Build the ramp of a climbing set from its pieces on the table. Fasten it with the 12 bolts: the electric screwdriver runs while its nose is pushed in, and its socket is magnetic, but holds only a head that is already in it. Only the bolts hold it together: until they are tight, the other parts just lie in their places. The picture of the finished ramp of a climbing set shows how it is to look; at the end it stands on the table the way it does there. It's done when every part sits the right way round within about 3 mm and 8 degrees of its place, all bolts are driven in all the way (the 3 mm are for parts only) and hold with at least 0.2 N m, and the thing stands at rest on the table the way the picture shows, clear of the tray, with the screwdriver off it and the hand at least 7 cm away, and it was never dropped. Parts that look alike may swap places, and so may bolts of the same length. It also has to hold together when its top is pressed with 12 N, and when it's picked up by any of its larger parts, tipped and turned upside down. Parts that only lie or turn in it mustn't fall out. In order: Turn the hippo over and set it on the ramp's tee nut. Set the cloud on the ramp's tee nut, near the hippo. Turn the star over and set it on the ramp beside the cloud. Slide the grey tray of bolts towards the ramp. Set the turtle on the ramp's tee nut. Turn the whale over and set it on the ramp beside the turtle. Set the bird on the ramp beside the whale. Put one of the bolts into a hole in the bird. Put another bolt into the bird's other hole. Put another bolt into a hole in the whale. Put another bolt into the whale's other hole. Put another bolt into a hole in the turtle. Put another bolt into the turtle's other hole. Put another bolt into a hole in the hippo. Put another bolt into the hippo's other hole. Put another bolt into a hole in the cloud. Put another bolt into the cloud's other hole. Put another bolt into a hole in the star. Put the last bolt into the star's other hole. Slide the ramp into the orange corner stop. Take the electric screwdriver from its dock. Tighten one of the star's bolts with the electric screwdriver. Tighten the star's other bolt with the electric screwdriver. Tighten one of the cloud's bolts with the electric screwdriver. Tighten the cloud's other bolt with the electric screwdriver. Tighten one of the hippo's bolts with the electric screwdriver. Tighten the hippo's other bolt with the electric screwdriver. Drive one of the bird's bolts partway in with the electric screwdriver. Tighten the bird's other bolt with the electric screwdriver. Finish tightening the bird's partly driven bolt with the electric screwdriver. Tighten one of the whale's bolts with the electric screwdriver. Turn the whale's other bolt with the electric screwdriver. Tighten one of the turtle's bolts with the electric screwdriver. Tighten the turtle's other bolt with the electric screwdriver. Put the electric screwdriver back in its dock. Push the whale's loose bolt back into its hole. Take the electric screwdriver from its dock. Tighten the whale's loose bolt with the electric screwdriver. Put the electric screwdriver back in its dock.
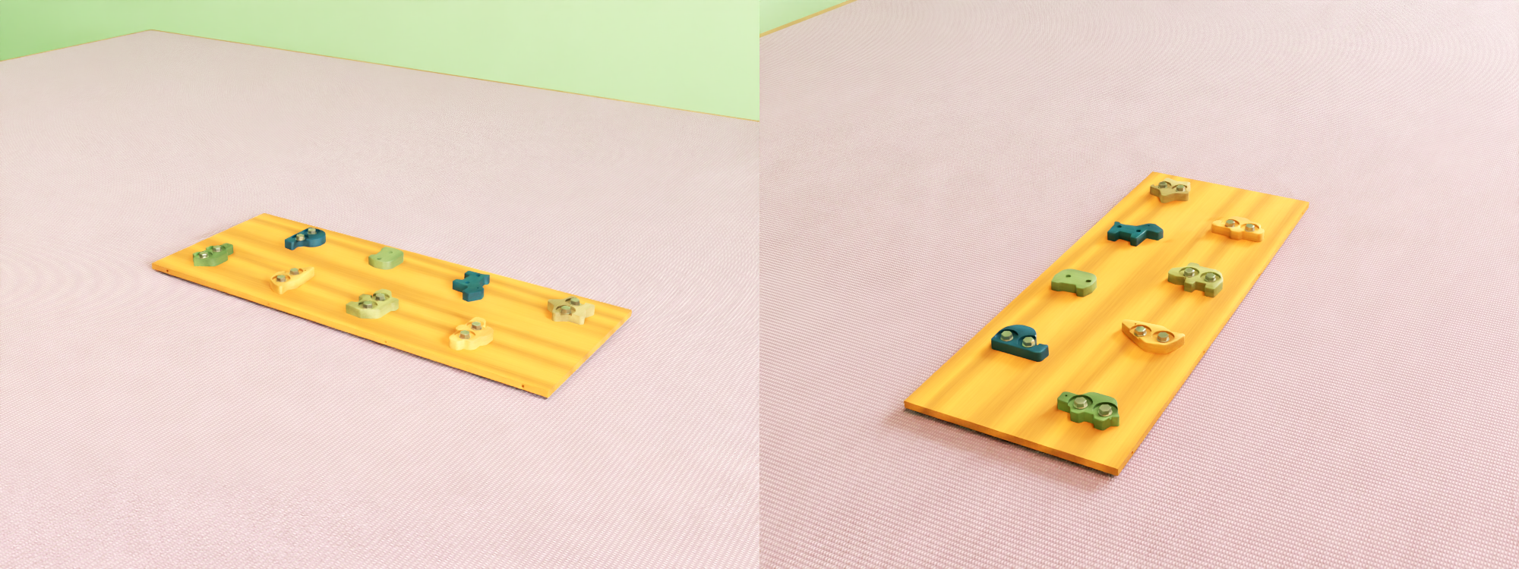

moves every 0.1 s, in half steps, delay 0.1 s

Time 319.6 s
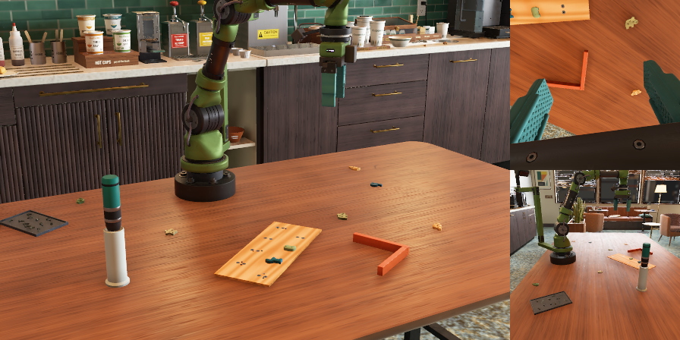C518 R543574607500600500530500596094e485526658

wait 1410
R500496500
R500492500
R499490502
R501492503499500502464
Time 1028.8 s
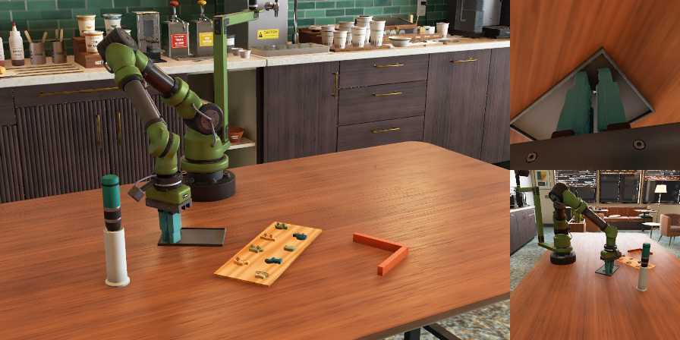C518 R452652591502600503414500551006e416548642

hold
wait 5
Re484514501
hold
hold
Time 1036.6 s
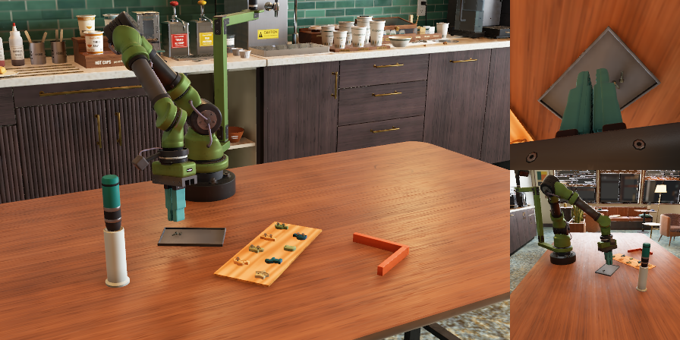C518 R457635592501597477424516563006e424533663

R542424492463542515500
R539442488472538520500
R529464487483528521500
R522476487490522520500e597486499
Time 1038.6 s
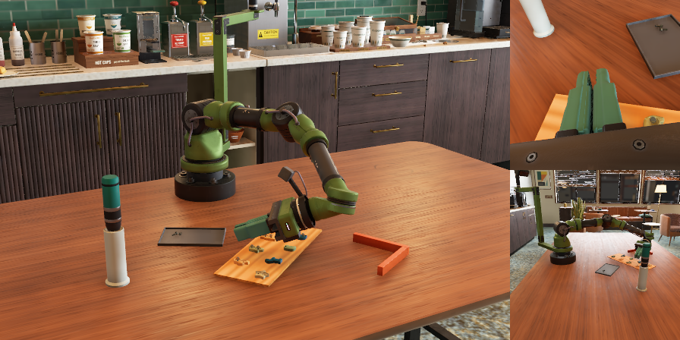C518 R490636562407535513513497599006e520593625

R507524490
R504516496
R503508499499500502500
hold
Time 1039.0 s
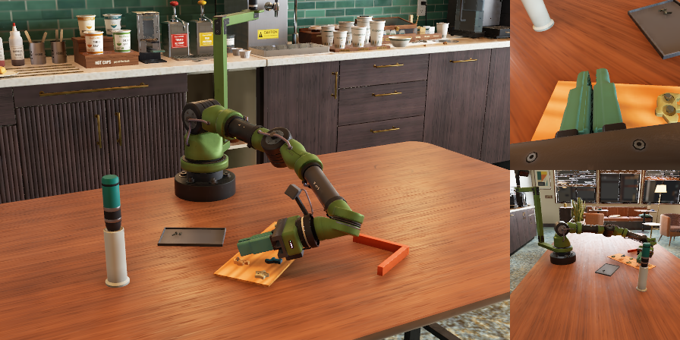C518 R492643559406531515516500599006e513605619

R501500498
hold
hold
hold
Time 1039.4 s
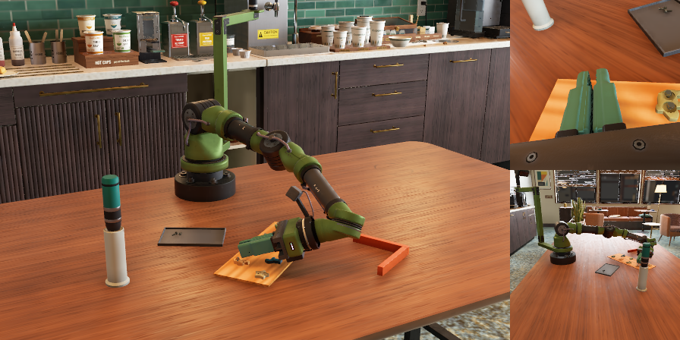C518 R492643559406531515516501599006e513606619

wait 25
R500502500
R500506500
R500508500
R500506500
R500506500
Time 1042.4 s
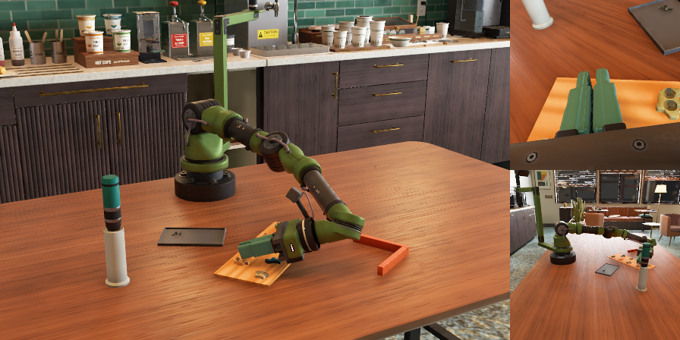C518 R492644559406531515516501599006e512607618

R500506500
R500504500
R500504500
hold
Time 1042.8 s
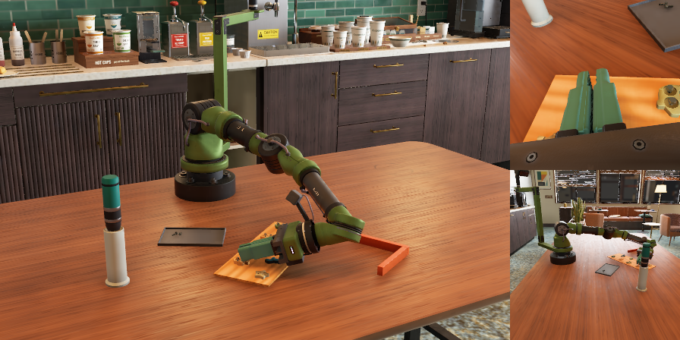C518 R492645559406531515516501599006e512608618

hold
hold
hold
hold
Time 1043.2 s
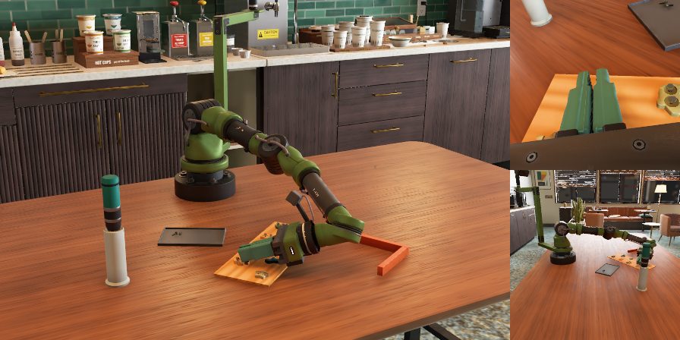C518 R492646559406531515516501599006e512608618

hold
hold
hold
R500502500
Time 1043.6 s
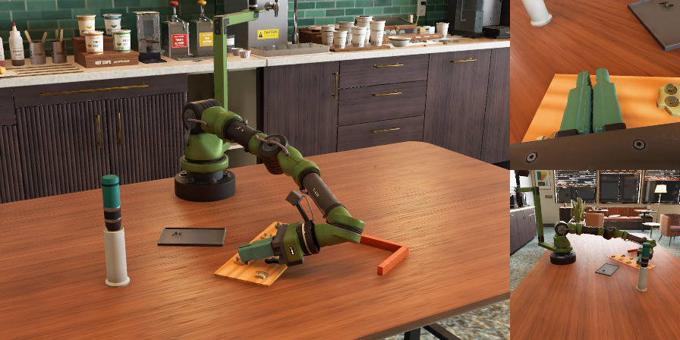C518 R492646559406531515516501599006e512608618

hold
hold
hold
hold
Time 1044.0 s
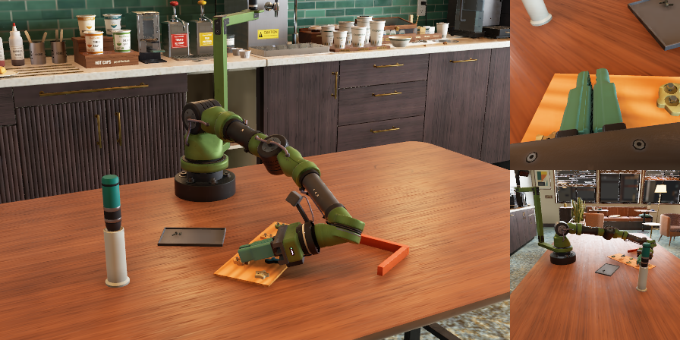C518 R492646559406531515516501599006e512608618

hold
hold
hold
hold
hold
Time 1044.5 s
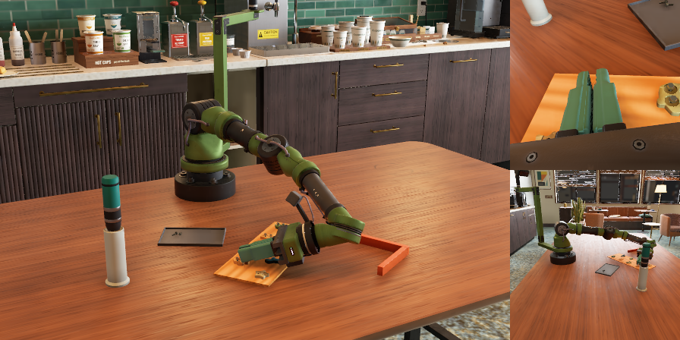C518 R492646559406531515516501599006e512608618

hold
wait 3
R500500500500500500516
hold
hold
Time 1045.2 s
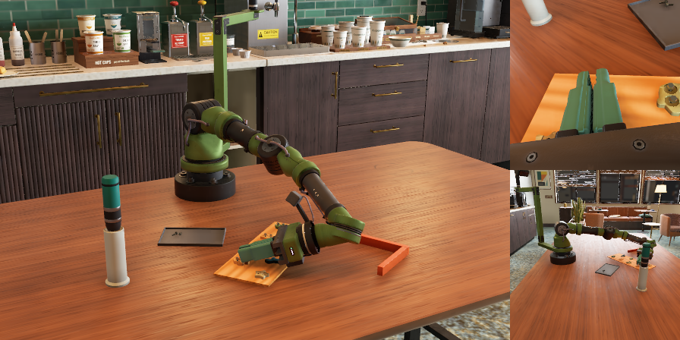C518 R492646559406531515516501599006e512608618

hold
hold
hold
hold
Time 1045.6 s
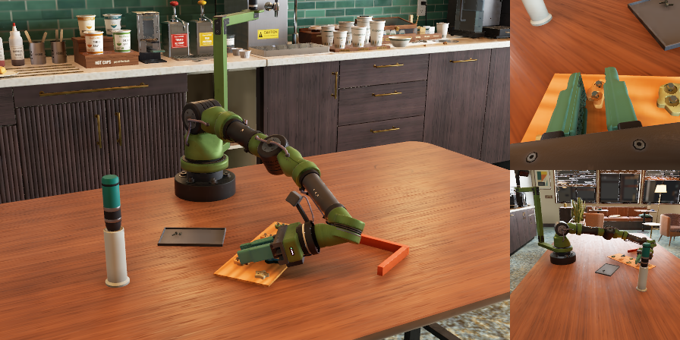C518 R492646559406531515516501599022e512608618

hold
hold
hold
hold
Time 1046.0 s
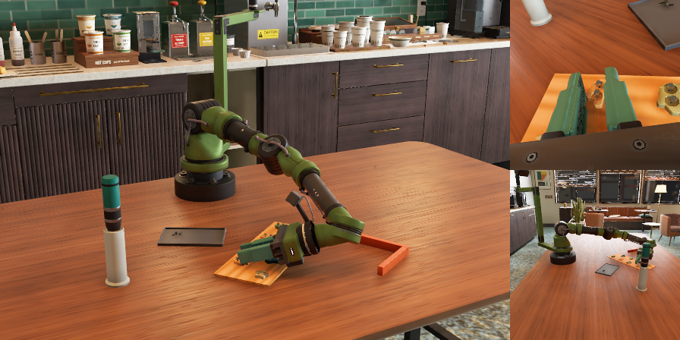C518 R492646559406531515516501599022e512608618

hold
hold
hold
hold
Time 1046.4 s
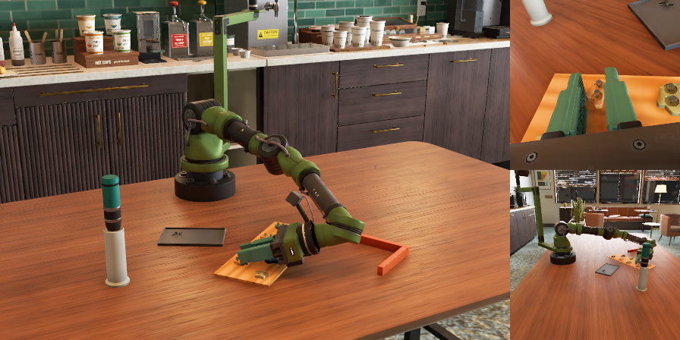C518 R492646559406531515516501599022e512608618

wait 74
R500498500
R500494500
R497488501498502499500e507476504
R492482507495504497500
R483478516487508494503
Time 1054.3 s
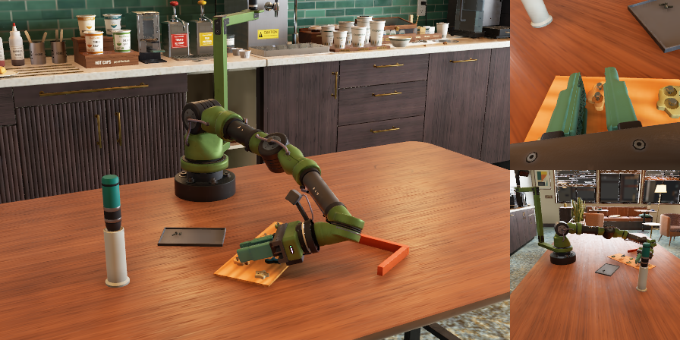C518 R491644559406531515517501599022e512606618

R474476525479512489500
R464476536468518484500
R457482546459526480500
R451488549451532473503
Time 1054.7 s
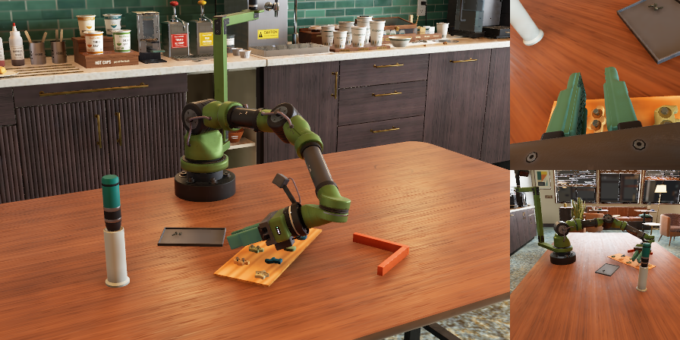C518 R486639565411541518526515595022e518587624

R449494548446534469496
R453498546447536467500
R456500539447538467500
R461500534448540470500
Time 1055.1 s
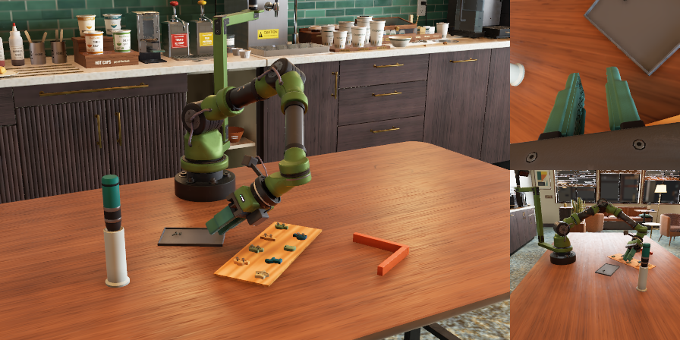C518 R474638576430569517558541570021e514557636

R464500531450542471500
R467500530452544471500
R468500529453546472500
R469502527456548476500
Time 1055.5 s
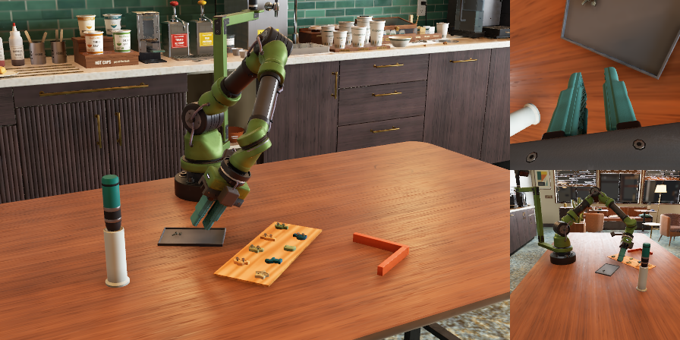C518 R466638583452587506584545529021e507543645

R471502526458550477500e477464533
R471504526460552478500
R470504525462554479500
R469506527465556480500
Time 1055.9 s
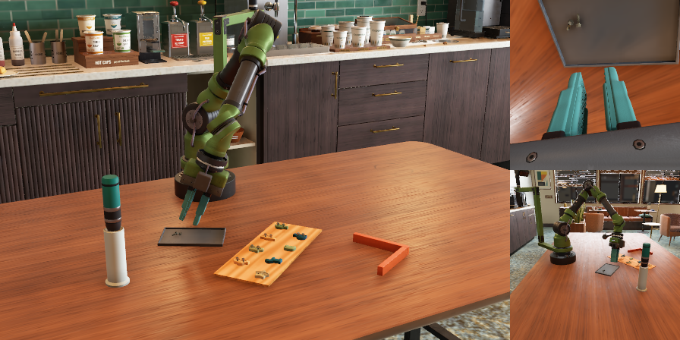C518 R460639589467594492593531481021e501536652

R471506528467558481500
R474508525470556483500
R477512524475548488500
R481514520482538491500
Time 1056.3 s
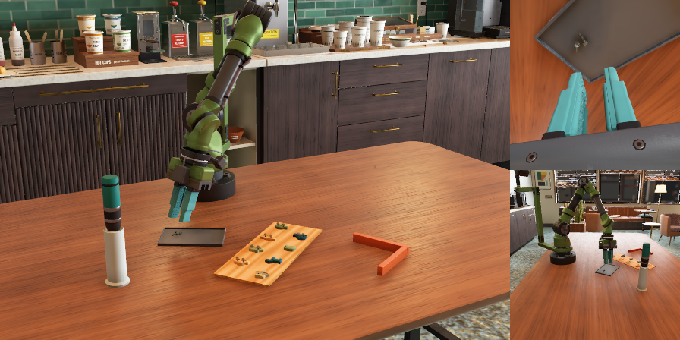C518 R454640594474595482581511443021e498533655

R488514514487526494500
R494512508493516496500
R497508505
R499506502500502500500
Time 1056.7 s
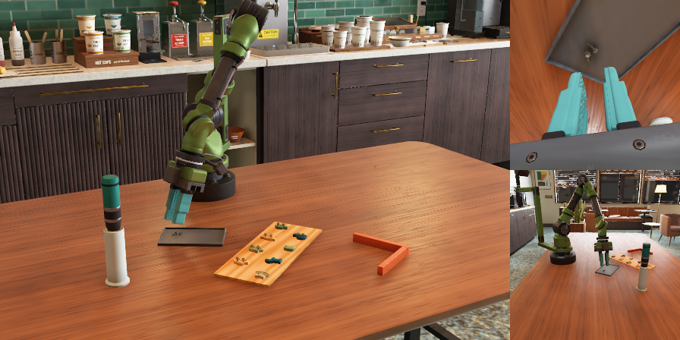C518 R451643598475594478566500425021e496532655

hold
R500500500
hold
hold
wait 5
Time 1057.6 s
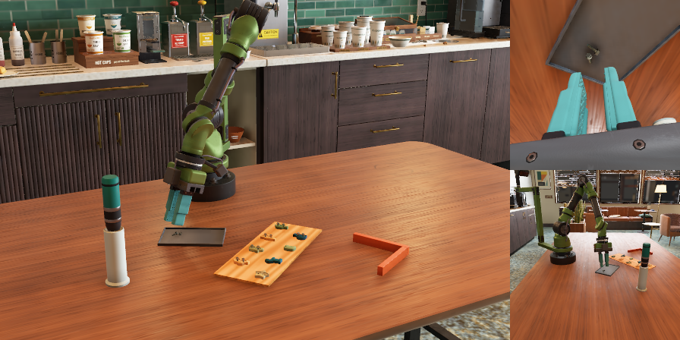C518 R451644598475594478566500425021e496532654

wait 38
R500500500500500500487
R498504499
R495512497
R492514498
R494514499
R495514497501500498500
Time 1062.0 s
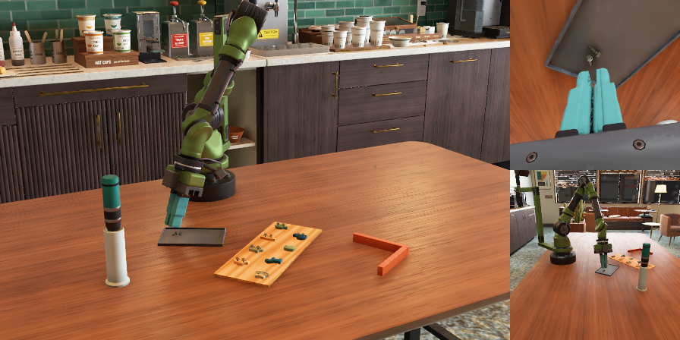C518 R450646598474594478566500425006e495532651

R495514497
R496512498
R496510498
R496508498
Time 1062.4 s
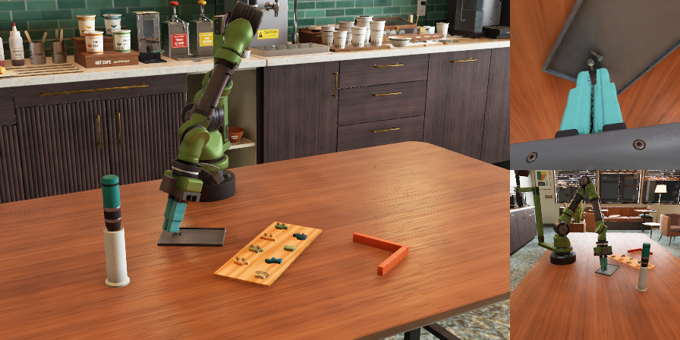C518 R449649597475594478566500425006e493533648

R499508497
R499506497
R498504499
hold
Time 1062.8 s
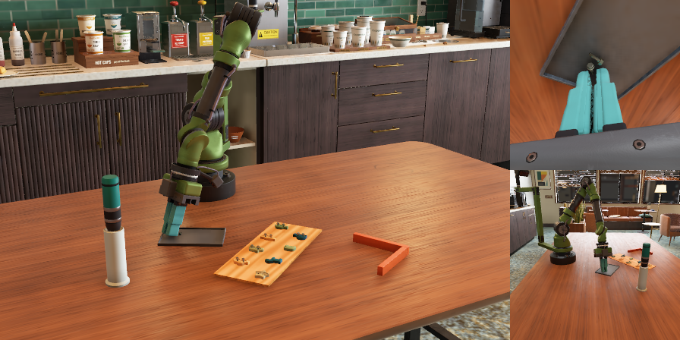C518 R449650597475594478566500425006e492533646

R500500500498500499494
hold
hold
hold
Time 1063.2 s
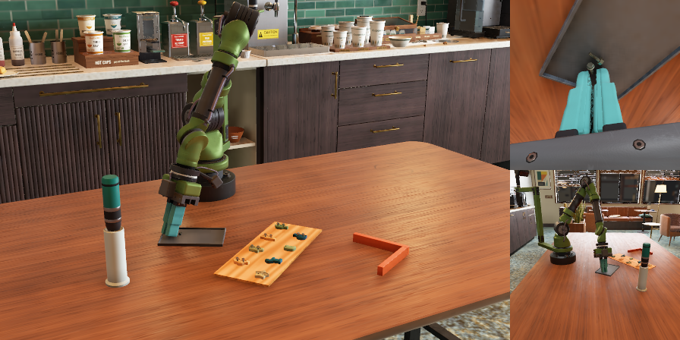C518 R449650597475594477566499425004e491533646

hold
R500498500
R500494500
R500490500
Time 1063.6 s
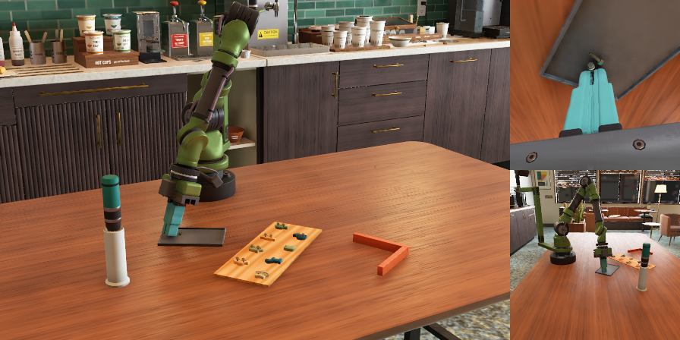C518 R448650597476594478566499425002e491533647

R500488500
R515492496
R534496490
R546498485
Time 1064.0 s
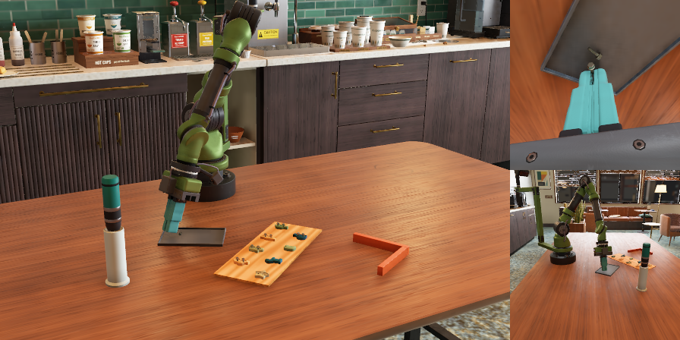C518 R451648596476594478566499425002e495533649

R547500486
R531504491
R513510496
R503512499
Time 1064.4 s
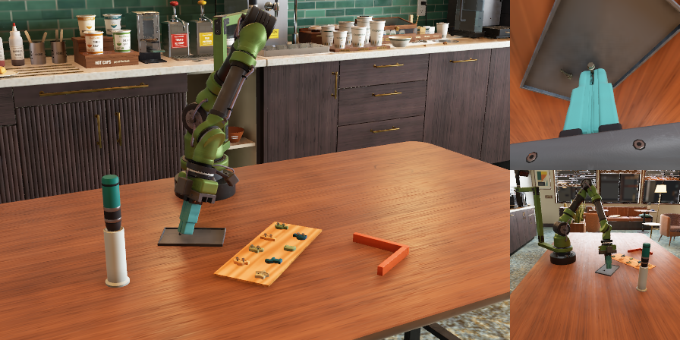C518 R459648594475594478566500425002e501536651

R500510500
R500506500
R500504500500500500516
hold
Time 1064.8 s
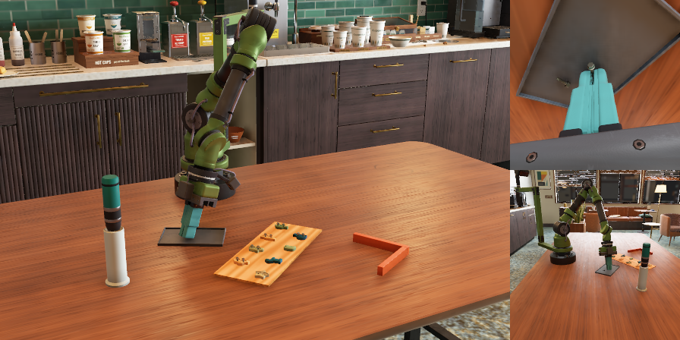C518 R459651593475594478566499425002e501537649

hold
hold
hold
hold
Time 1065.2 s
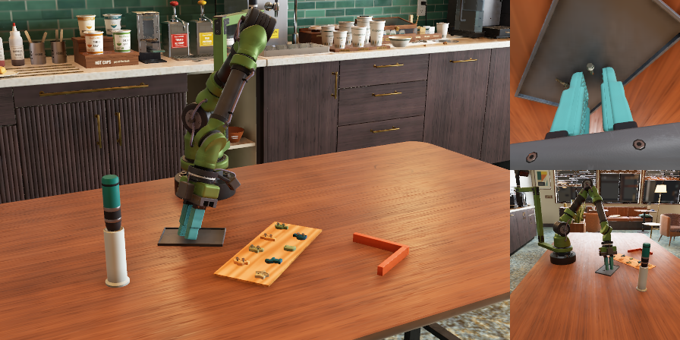C518 R459651593476594477566499425017e500537649

hold
R504502506507500495500
R510502512513500487500
R518502513519500480500
R518502513519500480500
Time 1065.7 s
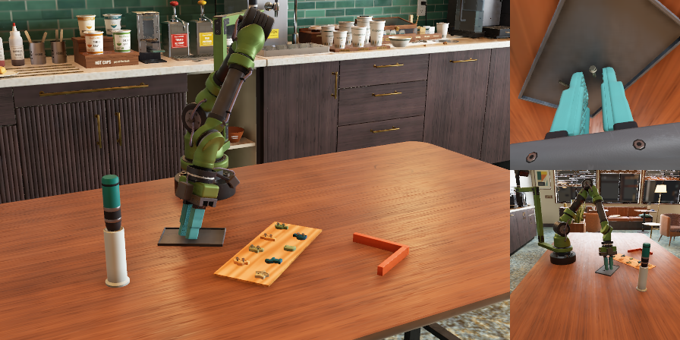C518 R461651595482597484566500425018e497535647

R516502512517500479500
R516500512517500479500
R513500511514500485500
hold
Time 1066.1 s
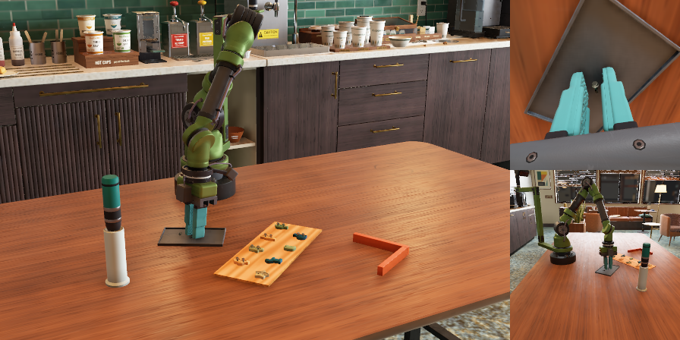C518 R464651598497600497566500425018e492535644

hold
hold
Re466486501
hold
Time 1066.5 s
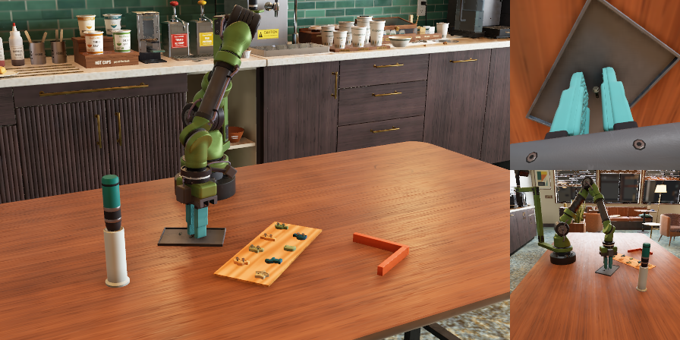C518 R465651598498600499566500425018e489534643

hold
hold
hold
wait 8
R500500500500502500495
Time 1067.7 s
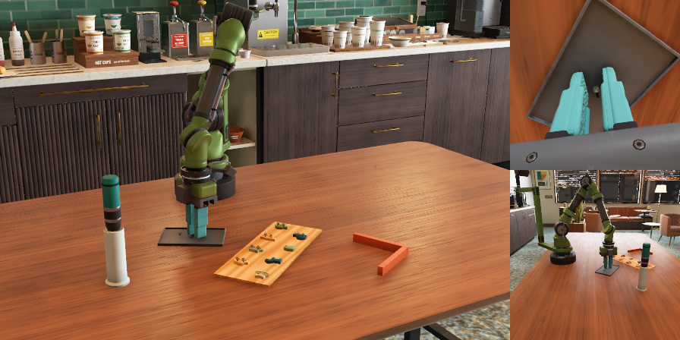C518 R465651598498600498566500425018e487533644

R500502500499504502500
R500504500499504502500
R500504500
R500502500500500500487
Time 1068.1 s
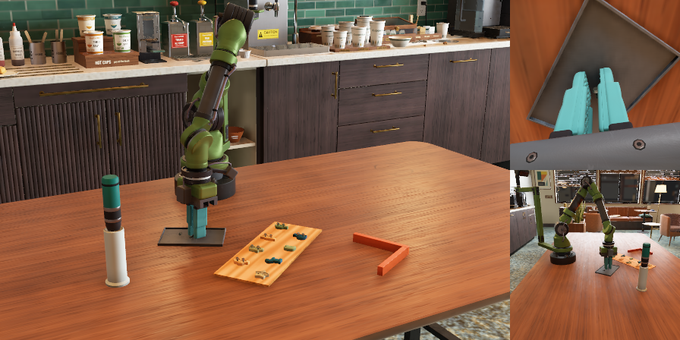C518 R465652598497600498564500423013e488533643

hold
hold
hold
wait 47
R499496502
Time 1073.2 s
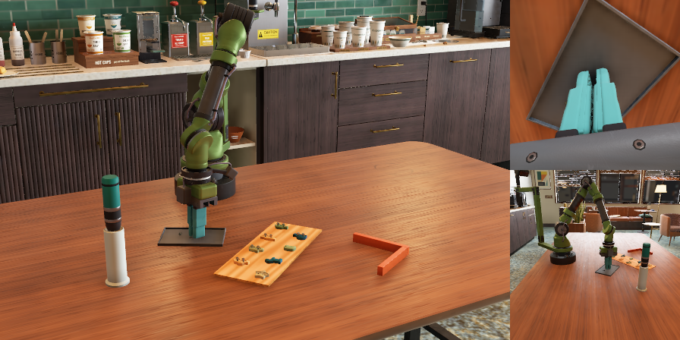C518 R465652598497600498564500424006e488533643

R500490500
R503482495502494501500
R505476489503484504500
R511474483508470506500
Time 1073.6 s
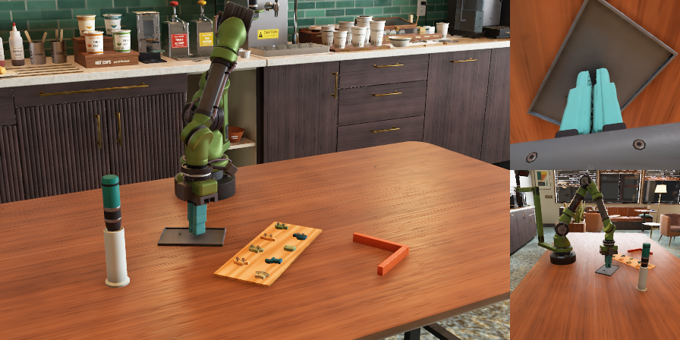C518 R465649598497600499567501426006e488532645

R517476475511456510500
R521482468514444512500
R525484463519436516500
R526486461522432518500
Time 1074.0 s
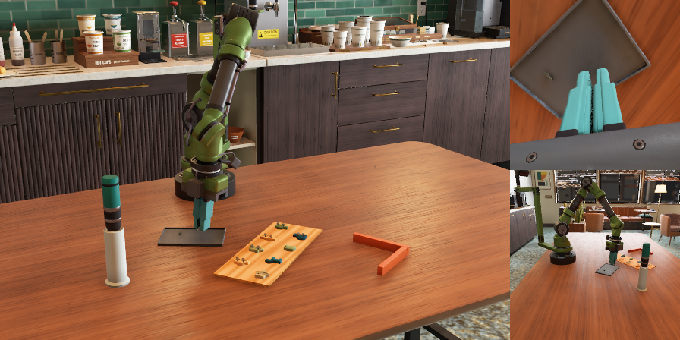C518 R470644590486599507591516461006e492535644

R528488462522430518500
R526490461524432519500
R529492459527432522500
R529492459528434525500
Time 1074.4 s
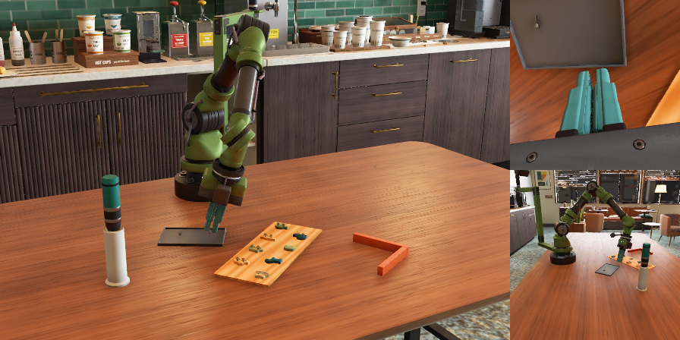C518 R476641582466593513593532516006e499542638

R530492457530436526500
R529494454531436527500
R530494453532438529500
R533494452533440532500
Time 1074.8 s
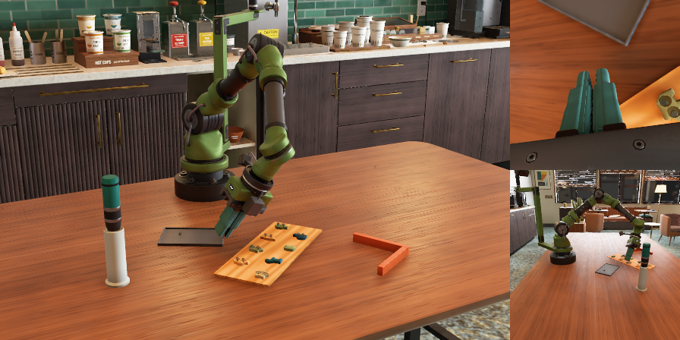C518 R482639572441580512566539565006e507553632

R534496450535440533500
R535496448536442536500
R537496444536446540500
R538500441535448542500
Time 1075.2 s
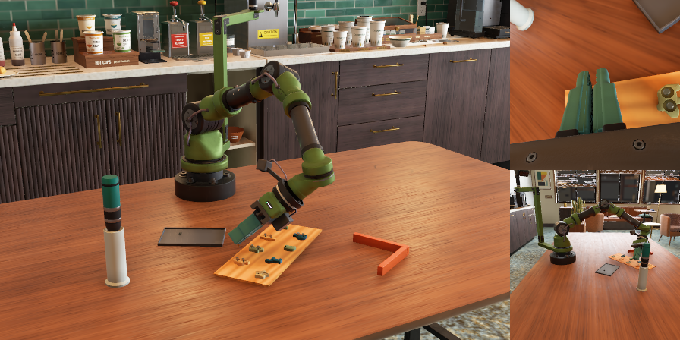C518 R489639562422562502527530592006e513565628

R537502438533450541500
R536508442529458537500
R531514451524466532500
R522516464517476524500
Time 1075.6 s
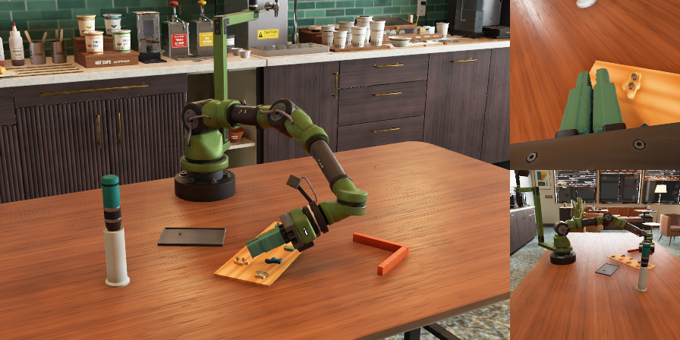C518 R497640549409538486488509599006e518587624

R514516476511484514500
R506512487504492506500
R502508496
R500504500500500500500
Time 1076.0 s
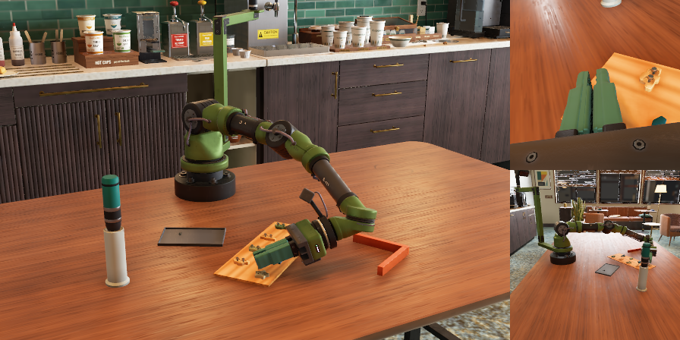C518 R500643545407531478478501597006e517600622

hold
hold
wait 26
R500502500
R500504500
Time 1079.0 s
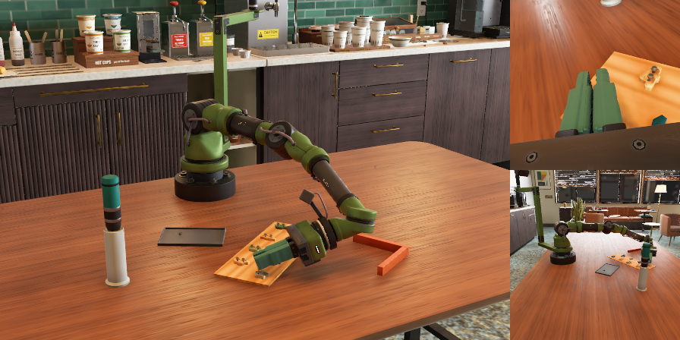C518 R500643545407531479478500597006e517600622

R498506499
R500506500
R500506500
R500504500
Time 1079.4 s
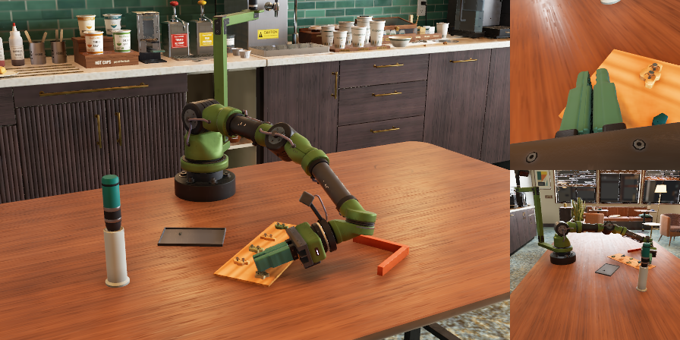C518 R500645545407531479478500597006e517601621

R500504500
hold
R500502500
R500502500
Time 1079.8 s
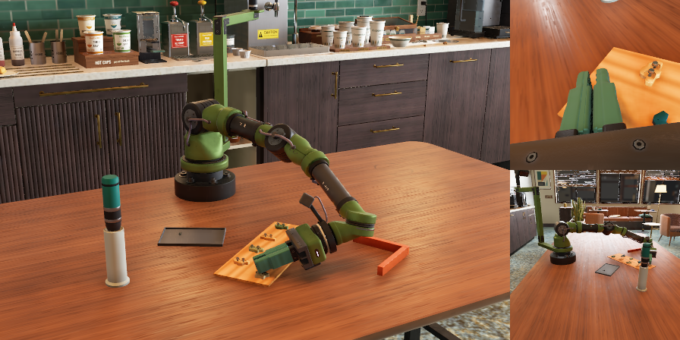C518 R500645545407531479478500597006e516602621

hold
hold
hold
hold
